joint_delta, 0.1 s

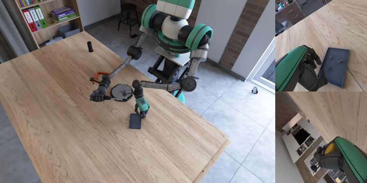R joints 42 -1 -8 51 108 -29 67, 742 -52 906, 58 51 63, 58 28 -77, 0, tips 36 66 101, 20 35 71, 5 34 70, -9 31 66, -21 30 63. L joints 54 23 -58 83 13 -110 127, 569 187 785, 21 -2 -98, -9 -100 0, 6, tips 17 -31 106, 18 -62 108, 6 -44 74, -10 -40 66, -21 -39 59. Torso joints 230. Base. Camera 1036 639 1774, -46 -47 -75, -72 69 1

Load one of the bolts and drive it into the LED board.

R500502496502497503509500t497506496i502508484m500510489r499513487l499511481 L500486496468494521501494t501494497i501505497m500500497r500500498l500500498 B500500500
